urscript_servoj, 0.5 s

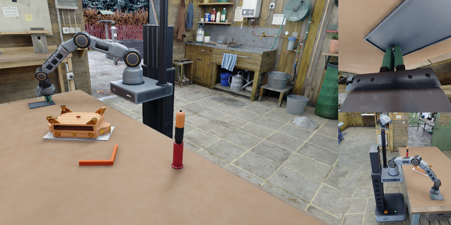R joints 33 63 70 -16 48 -78, 512 -334 22, -12 -17 -98, 84 -55 -1, 6. Torso joints 500. Base. Camera 927 1250 549, -65 -66 -39, -72 69 3
servoj([0.5697, 1.1058, 1.2294, -0.2775, 0.8302, -1.3650])
rq_move(239)
set_torso([0.500])
set_base([0.000, 0.000, 0.0000])

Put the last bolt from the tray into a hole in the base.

servoj([0.5696, 1.1127, 1.2258, -0.2780, 0.8273, -1.3619])
rq_move(255)
set_base([0.000, 0.000, -0.0001])
